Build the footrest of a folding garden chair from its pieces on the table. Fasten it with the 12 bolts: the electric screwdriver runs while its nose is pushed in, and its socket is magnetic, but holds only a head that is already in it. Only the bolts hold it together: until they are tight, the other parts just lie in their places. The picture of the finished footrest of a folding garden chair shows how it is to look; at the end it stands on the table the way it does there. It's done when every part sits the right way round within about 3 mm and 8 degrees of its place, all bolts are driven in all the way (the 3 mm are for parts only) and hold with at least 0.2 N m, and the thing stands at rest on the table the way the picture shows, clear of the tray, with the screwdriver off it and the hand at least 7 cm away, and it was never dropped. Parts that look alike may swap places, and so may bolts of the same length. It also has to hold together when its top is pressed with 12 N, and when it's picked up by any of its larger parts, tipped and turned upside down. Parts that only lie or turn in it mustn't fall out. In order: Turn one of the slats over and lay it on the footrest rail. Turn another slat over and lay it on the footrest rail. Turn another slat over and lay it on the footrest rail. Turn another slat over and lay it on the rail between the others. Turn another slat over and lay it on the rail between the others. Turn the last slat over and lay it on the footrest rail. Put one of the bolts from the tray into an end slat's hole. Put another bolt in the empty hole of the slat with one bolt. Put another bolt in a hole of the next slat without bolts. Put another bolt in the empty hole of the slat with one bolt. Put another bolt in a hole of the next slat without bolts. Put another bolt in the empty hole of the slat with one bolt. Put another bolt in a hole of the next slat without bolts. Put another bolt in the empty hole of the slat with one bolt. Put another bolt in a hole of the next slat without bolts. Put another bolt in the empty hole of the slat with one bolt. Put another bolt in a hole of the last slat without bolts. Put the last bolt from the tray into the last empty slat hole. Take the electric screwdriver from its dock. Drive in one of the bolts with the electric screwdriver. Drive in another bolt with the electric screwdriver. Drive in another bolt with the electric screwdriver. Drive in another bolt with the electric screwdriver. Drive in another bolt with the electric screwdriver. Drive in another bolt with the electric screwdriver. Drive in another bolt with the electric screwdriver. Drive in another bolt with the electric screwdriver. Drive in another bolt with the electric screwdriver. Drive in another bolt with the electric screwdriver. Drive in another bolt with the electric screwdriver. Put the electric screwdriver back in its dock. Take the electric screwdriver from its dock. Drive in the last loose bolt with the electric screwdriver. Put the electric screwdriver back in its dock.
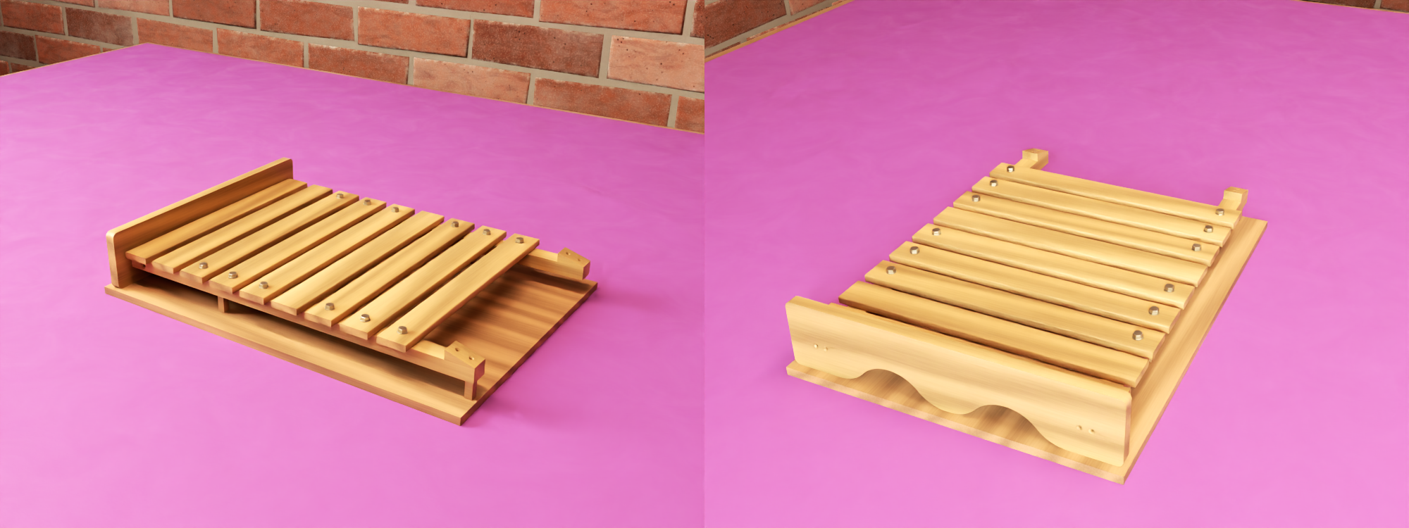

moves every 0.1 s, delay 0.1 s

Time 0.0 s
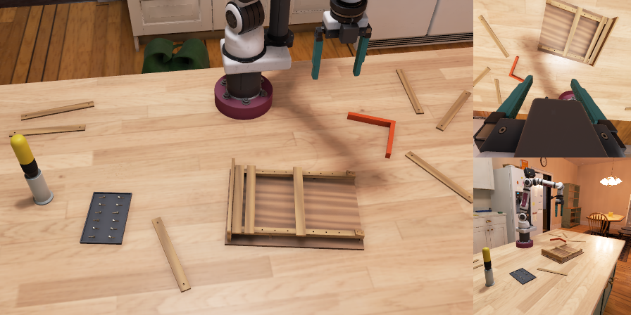C548 R553672467500600499401500487080

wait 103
R501501501
R504503503
R508506505501500500460
R513510509502500500460
R519514514503500500460
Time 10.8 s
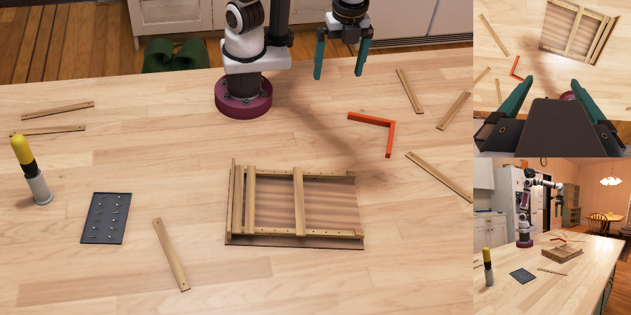C548 R555674468500600499401500487080

R527520520505500500460
R532524524508501500471
R534525526510501500500
R535526527511501501500
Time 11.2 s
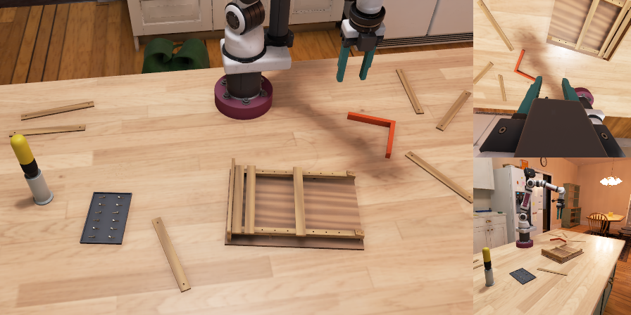C548 R566682476499600507401500488034

R535527528512501500500
R535527528512501500500
R536526527512501500500
R536526528512501500500
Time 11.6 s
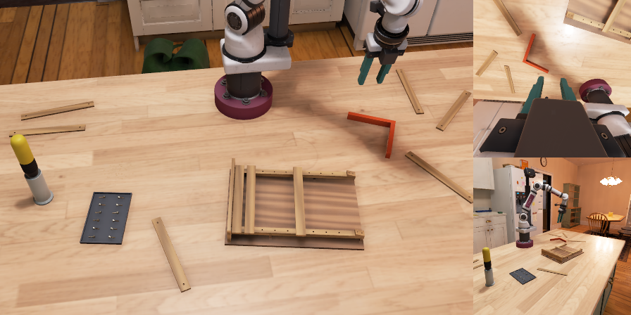C548 R581694488497597523401499489034

R537527528512501499500
R538527528511501499500
R538525528511502499500
R538525528512502500500
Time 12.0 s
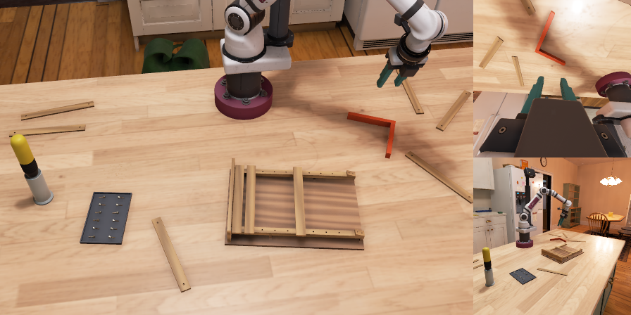C548 R597705500495592539401499490034

R537526526512501500500
R536527525512501499500
R537527526511502499500
R536528525511502499500
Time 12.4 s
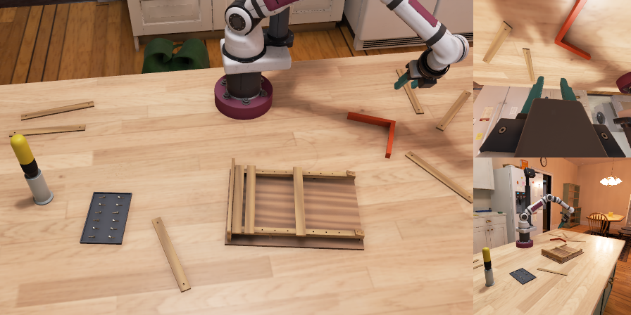C548 R613717512494583555400499491034

R533529524511502499500
R529530521509502499500
R523529516506502499500
R517528511504501499500
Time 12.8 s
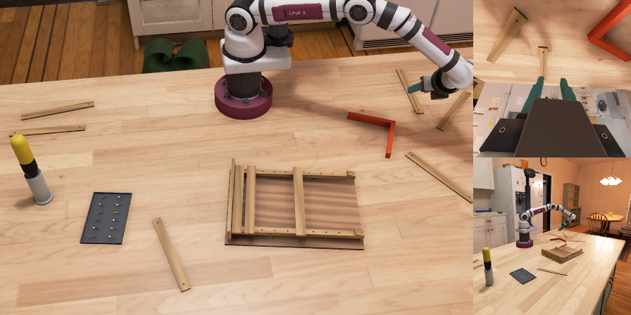C548 R627729522494574567400499492034

R511524506
R506519503
R503513501
R502507500500501499500
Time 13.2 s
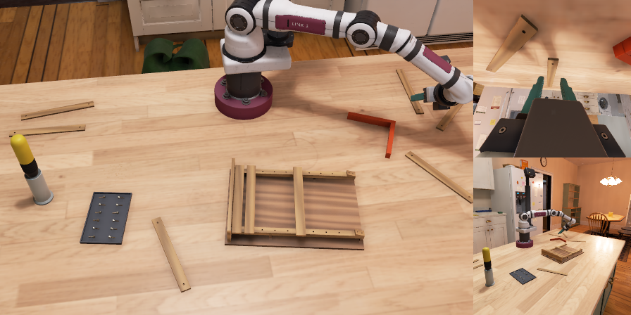C548 R632740526494572569400500492034

hold
R501501499
hold
R500500500
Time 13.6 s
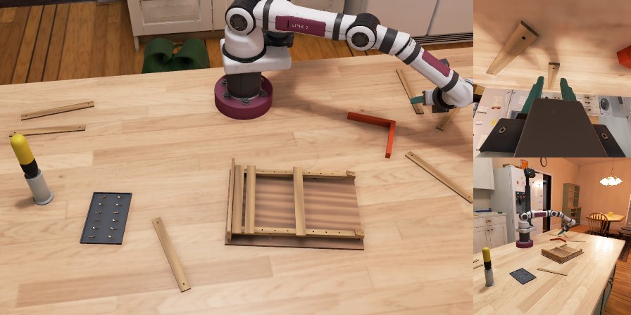C548 R632742526495572569400500493034

hold
hold
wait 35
R500501500
R500502498
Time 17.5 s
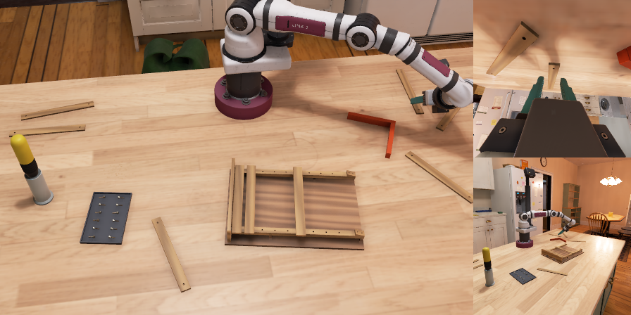C548 R632742526496572569400500493034

R500504495
R500506493
R499508492
R499509494
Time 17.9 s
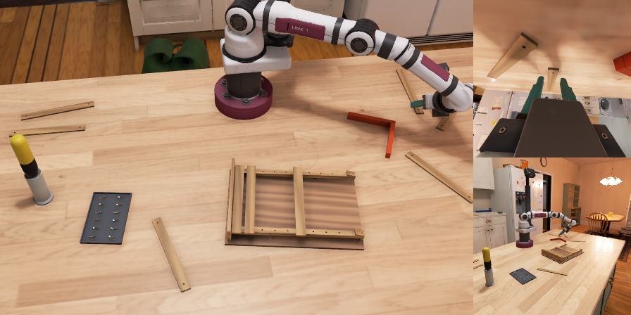C548 R632744523495572569400500493034

R500507497
R501505498
R500504499500500500497
hold
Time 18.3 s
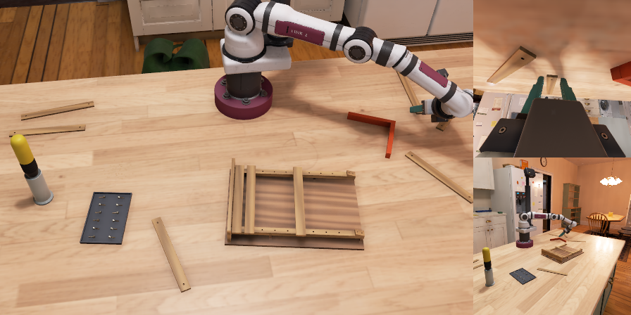C548 R632747522495572569400500493034

hold
R500500500500500500497
hold
R500500500500500500497
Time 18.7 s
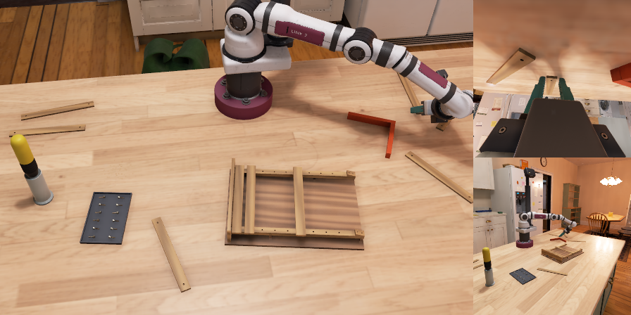C548 R632747522495572570400500493028

hold
R500500500500500500497
hold
R500500500500500500497
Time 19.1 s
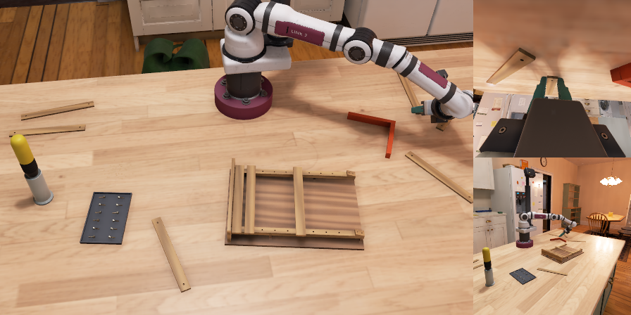C548 R632747522495572570400500493022

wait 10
R501497500
R501492500
R500485500
R499478500499500500500
R497469496497500500500
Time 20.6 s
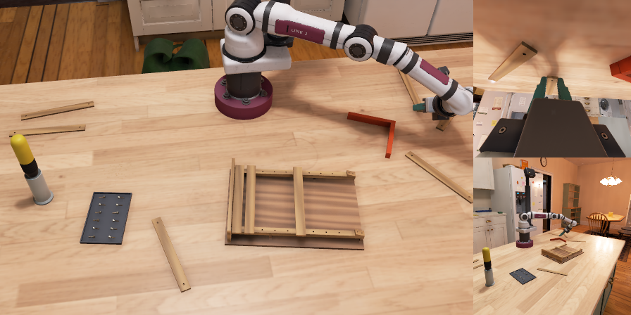C548 R632744522495572569400500493022

R494462490493500500500
R491461483488500500500
R488464478484501501500
R487466475482501501500
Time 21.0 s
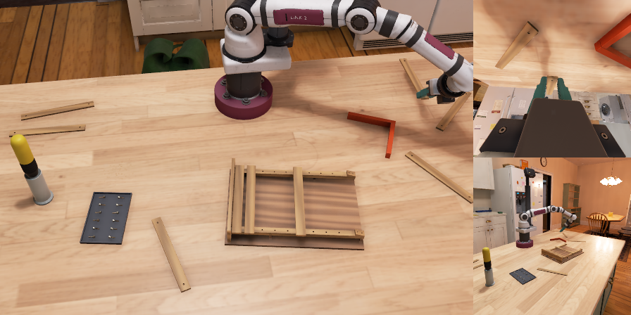C548 R630729518497579561400500494022

R486468473482500500500
R486470471481500501500
R485471469481500501500
R486472467481500501500
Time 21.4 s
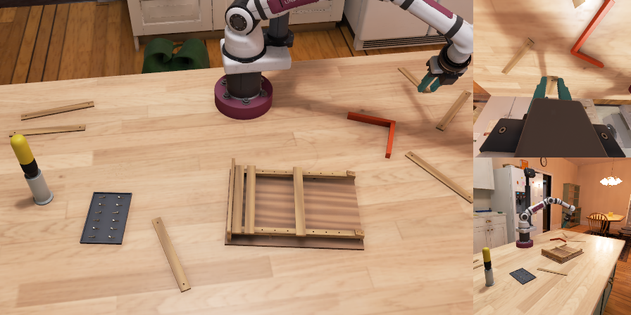C548 R624714506497593538400499496022

R486473466481501501500
R486475465481501501500
R485476463480501500500
R485481460480501500500
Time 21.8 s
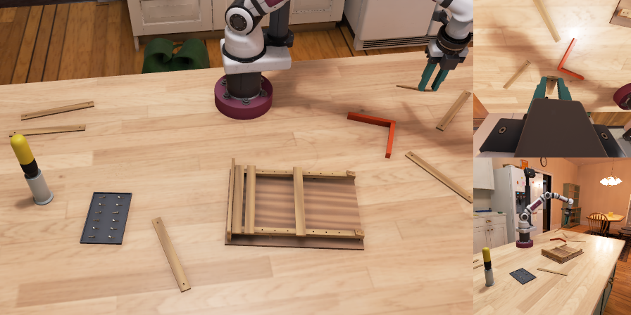C548 R618703491498599511400498497022

R484485459481500501500
R483489457481501501500
R483493455480501501500
R484497455480501501500
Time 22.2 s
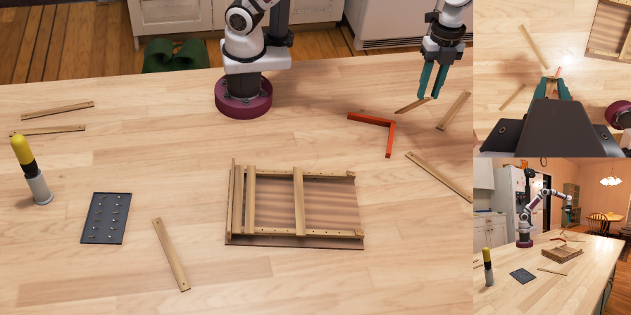C548 R610696474498599483400497499022

R485499456480501500500
R484500455480501500500
R484500455480501500500
R484500456480501500500
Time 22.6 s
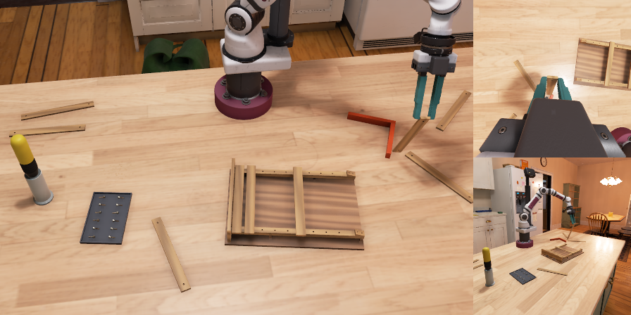C548 R603695454497590456400497501022

R484500457480501500500
R483499458480501500500
R482499458481501500500
R483500460483500500500
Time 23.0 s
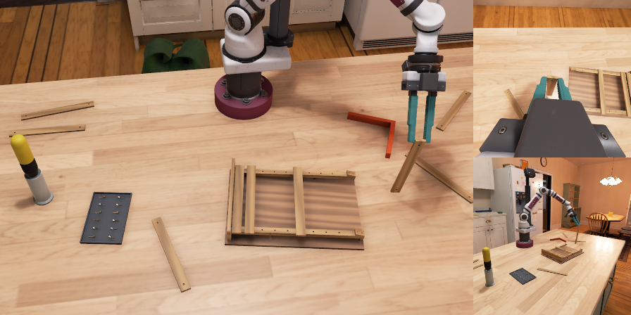C548 R596695436496574432400498504022

R484500462486500500500
R485502468490501500500
R486505475493501500500
R488507486
